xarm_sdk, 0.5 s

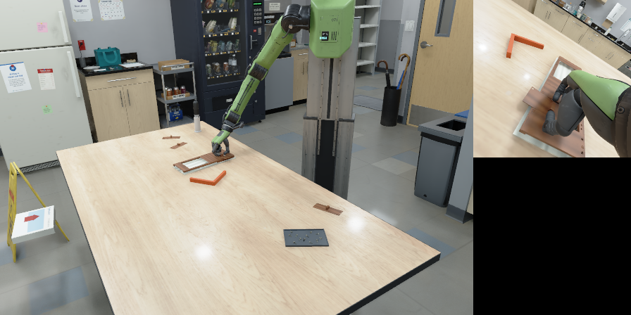R 157 -528 18, 11 7 -99, 83 -55 5, 14, tips 18 26 107, 18 67 108, 6 44 74, -10 40 66. Base. Camera 1805 180 778, -86 -32 -40, -34 94 -4
arm.set_servo_cartesian([157.4, -528.0, 18.5, 176.9, -6.9, 57.1])
arm.set_gripper_position(124)
arm.move_thumb(17.6, 26.5, 106.7)
arm.move_index(17.5, 67.0, 108.1)
arm.move_middle(6.3, 43.9, 73.9)
arm.move_ring(-10.3, 40.3, 65.7)
base.move(0.0, 0.0, 0.0)

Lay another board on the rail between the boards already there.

arm.set_servo_cartesian([157.2, -528.7, 13.0, 176.9, -6.3, 57.0])
arm.set_gripper_position(119)
arm.move_thumb(17.5, 26.3, 106.7)
arm.move_index(17.5, 65.5, 107.6)
arm.move_middle(6.2, 43.9, 73.7)
arm.move_ring(-10.3, 40.3, 65.8)
